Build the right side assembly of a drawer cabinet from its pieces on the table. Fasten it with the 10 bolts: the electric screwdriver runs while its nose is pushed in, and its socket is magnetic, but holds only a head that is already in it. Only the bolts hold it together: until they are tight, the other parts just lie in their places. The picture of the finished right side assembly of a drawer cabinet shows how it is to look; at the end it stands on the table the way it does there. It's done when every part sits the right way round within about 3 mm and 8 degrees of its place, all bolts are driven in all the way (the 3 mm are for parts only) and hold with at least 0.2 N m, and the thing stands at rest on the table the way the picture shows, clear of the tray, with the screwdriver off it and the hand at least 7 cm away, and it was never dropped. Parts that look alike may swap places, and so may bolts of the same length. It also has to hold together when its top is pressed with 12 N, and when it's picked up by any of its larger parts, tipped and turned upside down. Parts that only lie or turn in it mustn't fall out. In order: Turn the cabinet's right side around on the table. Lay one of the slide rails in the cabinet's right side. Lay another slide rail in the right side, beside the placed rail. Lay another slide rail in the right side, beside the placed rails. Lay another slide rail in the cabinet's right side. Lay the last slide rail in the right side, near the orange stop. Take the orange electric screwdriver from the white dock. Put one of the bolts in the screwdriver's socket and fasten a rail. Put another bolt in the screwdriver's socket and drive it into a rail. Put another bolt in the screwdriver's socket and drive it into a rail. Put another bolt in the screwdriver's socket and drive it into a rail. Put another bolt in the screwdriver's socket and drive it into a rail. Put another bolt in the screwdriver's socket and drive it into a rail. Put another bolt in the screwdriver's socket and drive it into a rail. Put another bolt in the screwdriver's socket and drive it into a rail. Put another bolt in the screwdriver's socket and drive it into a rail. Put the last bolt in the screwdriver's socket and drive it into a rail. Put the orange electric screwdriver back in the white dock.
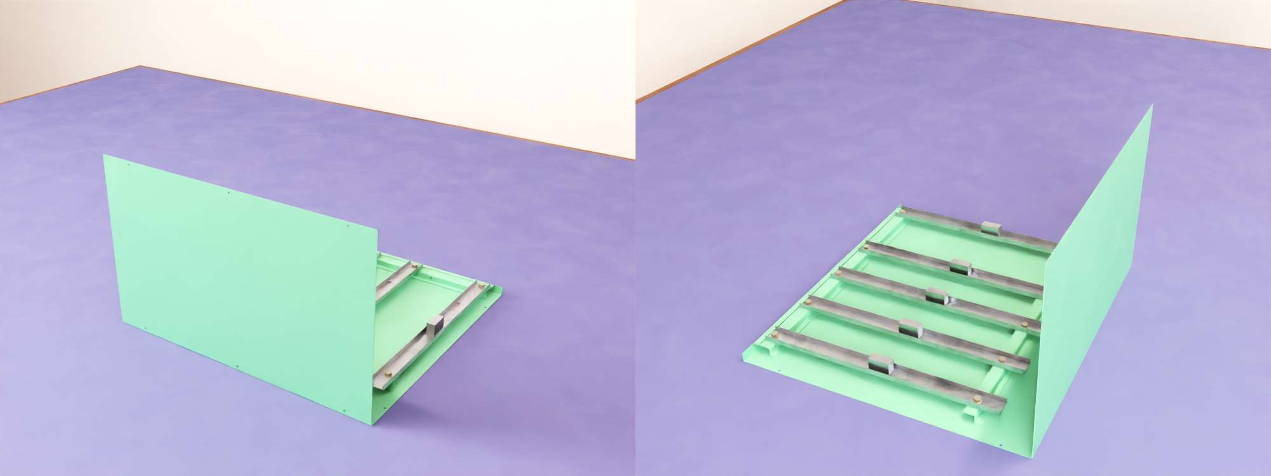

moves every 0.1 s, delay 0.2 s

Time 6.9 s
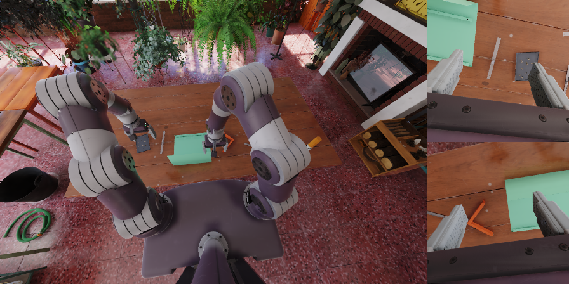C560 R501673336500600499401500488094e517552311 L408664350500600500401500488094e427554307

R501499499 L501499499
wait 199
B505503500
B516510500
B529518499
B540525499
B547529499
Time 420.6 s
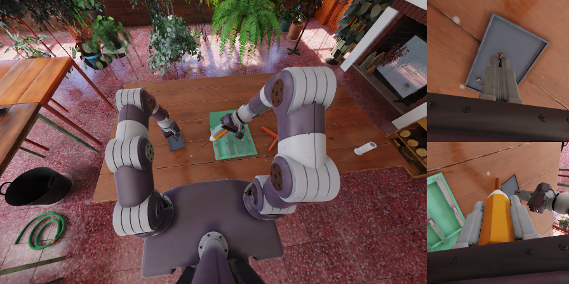C560 R502647344436577493424436491035e541549305 L442697364516599502427513433002e437579328

L528496463489465478500
L529494462487465479500
R496504498 L528493465486468482500
R488512497 L526492471487474487500
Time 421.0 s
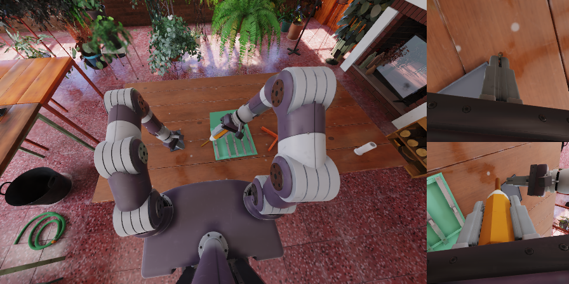C560 R502647344436577493424436491035e541549305 L454696349543590504476516404002e433578324

R482520496 L521491481490483492500
R480524496 L516490490494492495500
R481522497 L511492495497497497500
R485515498501500501500
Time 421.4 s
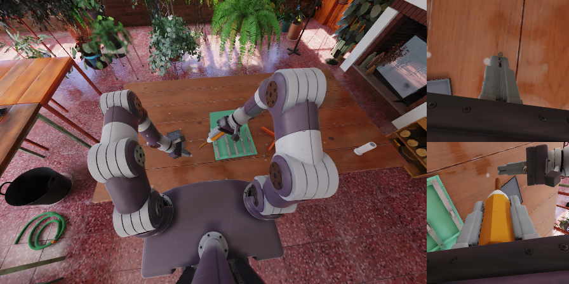C560 R496654343437577492424436491035e537553310 L464693338555583506510501401002e435576322

R491508498 L501498499
hold
R500499498
hold
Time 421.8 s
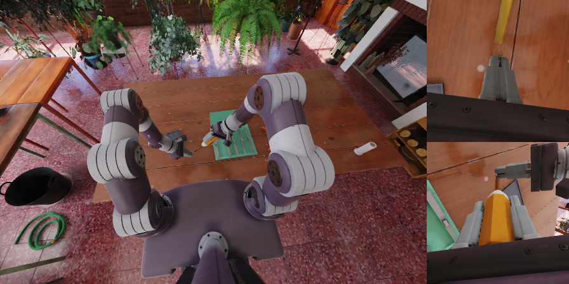C560 R491660343436577493424436491035e535557312 L466691338557582506512499401002e435575322

hold
hold
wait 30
R500500498
R499503495
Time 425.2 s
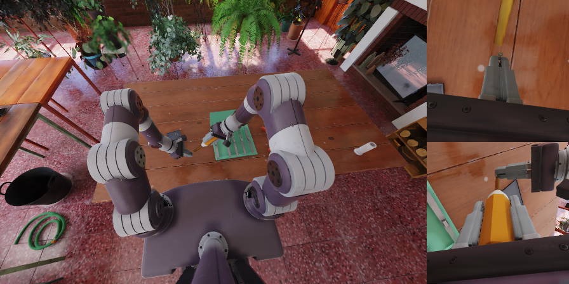C560 R491661342436577493424436491035e535557312 L466691338557582506512499401002e435576322

R498506493
R497505495
R497504497 L500498499
R498503499
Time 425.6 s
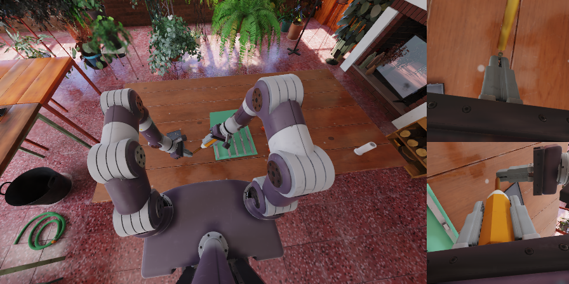C560 R489663341436577493424436491035e534558312 L466691338557582506512499401002e435576322

R498502499
R498501499
R498502499 L501499499
R497502499
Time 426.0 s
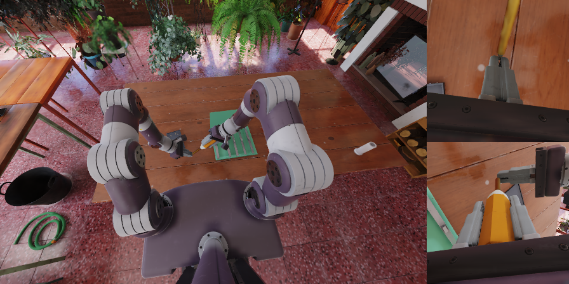C560 R489664341436577493424436491035e533559312 L466691338556583506512499401002e435575322

R497502498
R497502498
R497503498
L502497499501500499500
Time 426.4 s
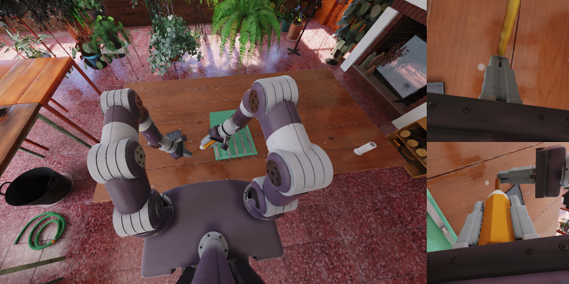C560 R488665341436576493424435490035e533560313 L466691338556583506512499401002e435575322

R499501499
hold
R500500499
R501500499
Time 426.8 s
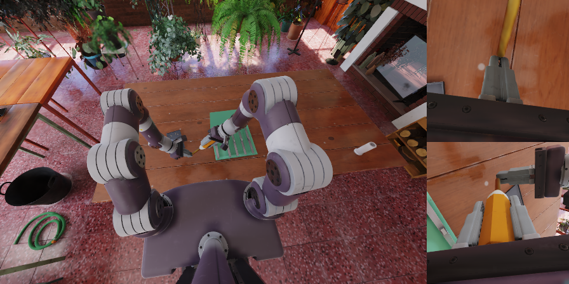C560 R488665341436576492424435490035e533560313 L466691338555583506512500401002e436575321

R501499499
hold
hold
hold
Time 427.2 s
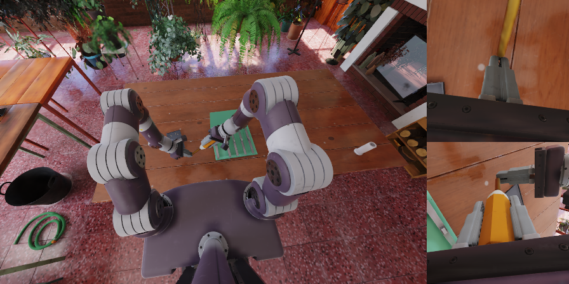C560 R488665341436576493424435490035e533560313 L466691338556583506512500401002e436575321

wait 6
R499501499
hold
R499502498 L501497500500500501500
R498503498 L500497500499500506500
R497504498 L500496499499500510500
L501495499499500512500
L502494499499500510500
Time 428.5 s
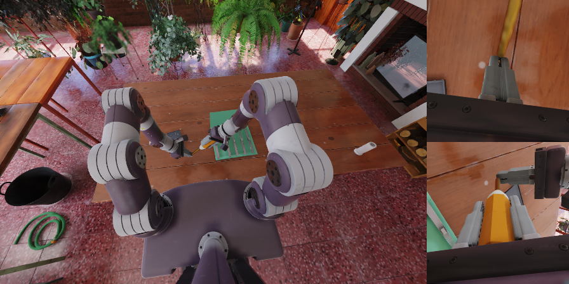C560 R488665341435576493425435490035e533560313 L465691338548587505512499401001e439573321

R499502498 L503496499500500499500
L504499500502500487500
L504500501503500481500
L504499500503500480500
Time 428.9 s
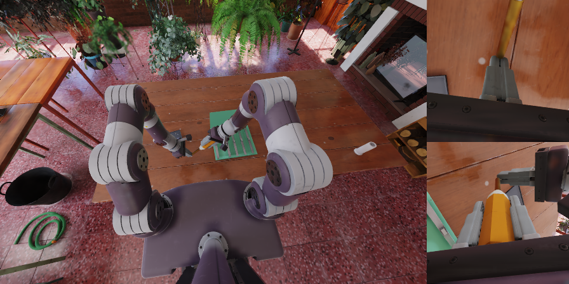C560 R487666341436577493424436490035e532560313 L465691338547588505512499401001e439572321

L504500499502500482500
L504499499501500488500
R501498499500500500500 L501498499500500504500
hold
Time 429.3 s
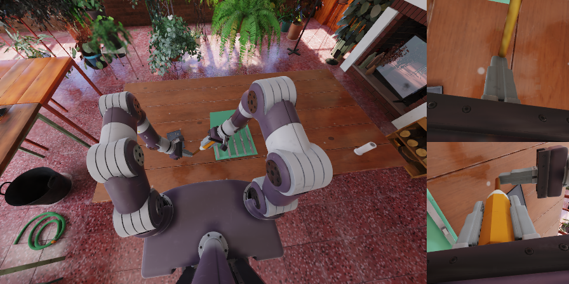C560 R488666340437578492423437490035e532560313 L466692338565576507512499401000e431580322

hold
hold
hold
hold
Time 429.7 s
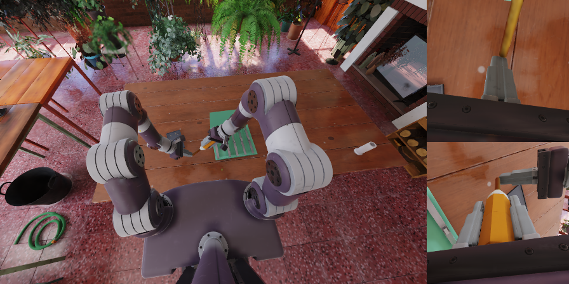C560 R488666340438578492423437490035e532560313 L466691338560580507512500401000e433577322

R499498500501501502500 L502498499500500499500
R498496501501501503500 L503497499
R499495501 L503496498499501501500
R499496500 L502497498499501503500
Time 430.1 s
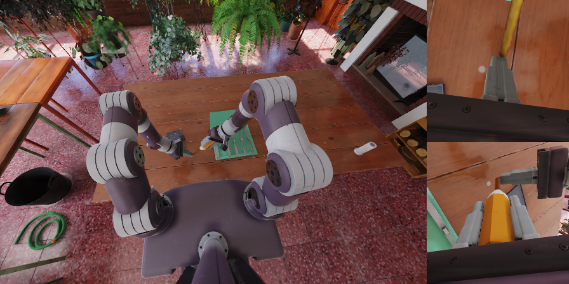C560 R488666340437577493423437490035e533560313 L466691338560580507513500401000e434577322

L502498499499500503500
L502499498500500501500
L502499498
hold
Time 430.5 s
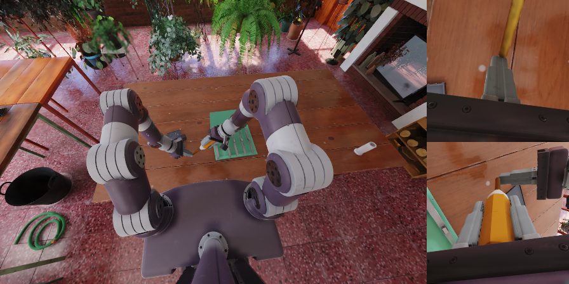C560 R488665340437577493423437490035e533559313 L466691338557582506512499401000e435575321

L502499499500500499514
L502499498500500499512
hold
hold
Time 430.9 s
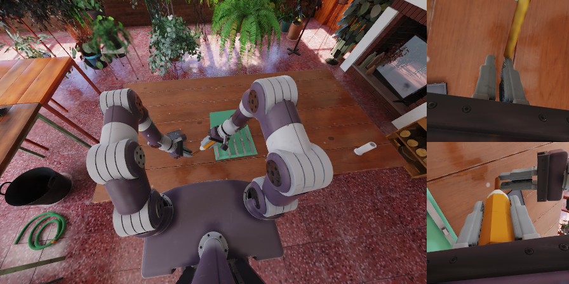C560 R488665341437577493423436490035e533559313 L466691338557582507512499401012e435575321

hold
R503495499
R506492500
R507491500
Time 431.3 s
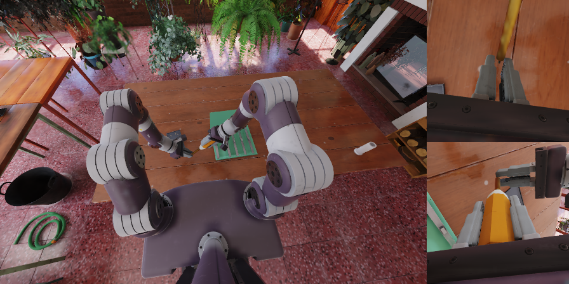C560 R488664341436576494424435490035e533559312 L466691338557582506512499401012e435575321

R506491500
R504493499
hold
hold
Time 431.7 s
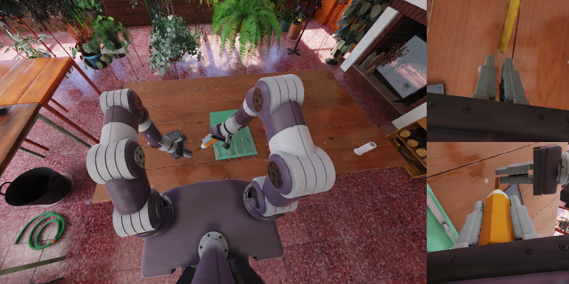C560 R490662341436576494424435490035e535557311 L466691338557582506512499401012e435575321

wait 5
L500499499500500500503
hold
R503497500 L498501500501501501495
R511492501500500499500 L493507501503505501500
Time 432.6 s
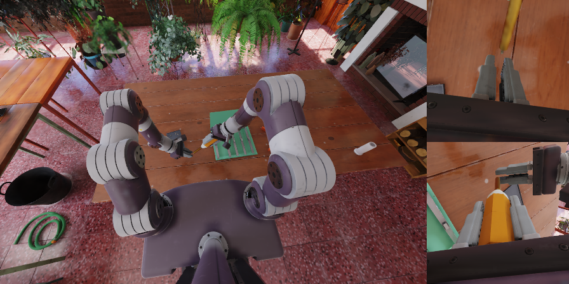C560 R490662341436576494424435490035e535557311 L466691338557582506512499401015e435575321

R520490501500500496500 L487511504506510502500
R526494501501500491500 L484509509512519504500
R528500502502500486500 L483505513517527506540
R528504502502500482500 L483502515520533507540
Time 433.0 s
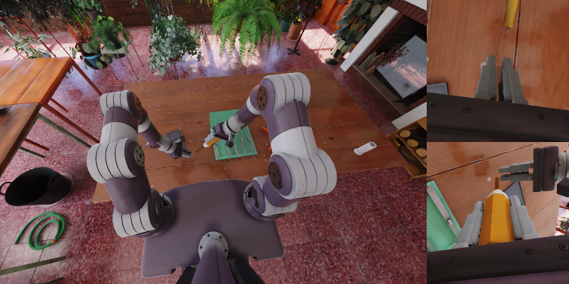C560 R496659342439579494422439490035e537554309 L462694339556582505501506400010e432579322

R528505502502500480500 L482500516520536508540
R528505501502500480500 L482499518520538509520
R527505501502500480500 L482498519519538510500
R527507501503500479500 L483498518517539510500
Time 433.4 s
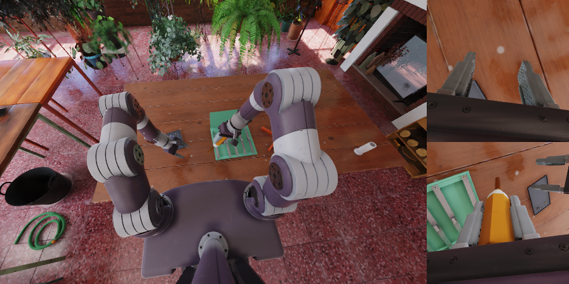C560 R510662343465594496407465489035e537549307 L454695347548587503446533423070e431579323

R528506501503500480500 L484498518516539509500
R527506502502500483500 L484498518515540509500
R523507502502500487500 L484498518514540509500
R514509500502500492500 L483497519513540508500
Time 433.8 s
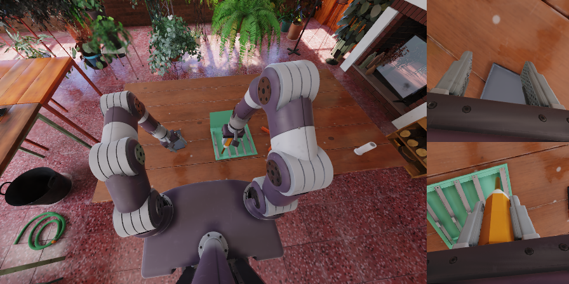C560 R521665344492600500401492488034e534548309 L447694355537593500410536475070e433580324

R507509499 L483497518512541507500
L483497517511541507500
L484497518510541506500
L485498517509542504500
